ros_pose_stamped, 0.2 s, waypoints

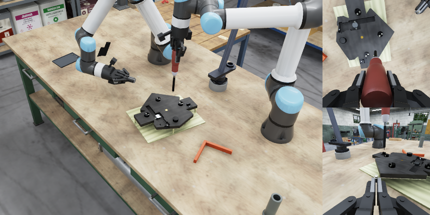R 418 -245 99, -50 86 -8, 86 51 0, 2. L 328 -25 312, 4 -3 -100, -37 -93 2, 36. Camera 1241 849 1063, -53 -55 -64, -74 67 4
right_pose: {position: {x: 0.4177, y: -0.2455, z: 0.0986}, orientation: {x: -0.367, y: -0.638, z: -0.335, w: 0.588}}
right_gripper: {position: 0.0019}
left_pose: {position: {x: 0.3284, y: -0.0250, z: 0.3119}, orientation: {x: 0.981, y: -0.190, z: 0.023, w: 0.013}}
left_gripper: {position: 0.0360}

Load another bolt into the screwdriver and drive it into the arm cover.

right_pose: {position: {x: 0.4176, y: -0.2454, z: 0.0987}, orientation: {x: -0.367, y: -0.639, z: -0.335, w: 0.588}}
right_gripper: {position: 0.0000}
left_pose: {position: {x: 0.3102, y: 0.0187, z: 0.3053}, orientation: {x: 0.981, y: -0.191, z: 0.021, w: 0.007}}
left_gripper: {position: 0.0266}
